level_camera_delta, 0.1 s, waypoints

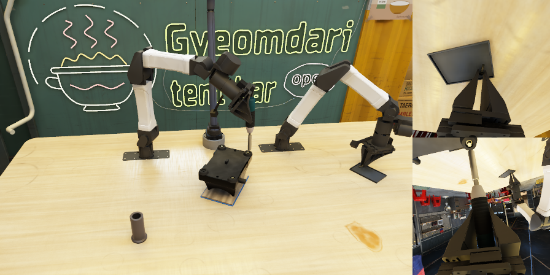R 158 510 1031, 78 54 -30, 36 0 93, 31. L 644 742 1095, 0 100 -1, -23 1 97, 11. Camera 761, 0 49 87, 100 -1 0

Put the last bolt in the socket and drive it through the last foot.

R500500500500500500490 L500495499500487500496
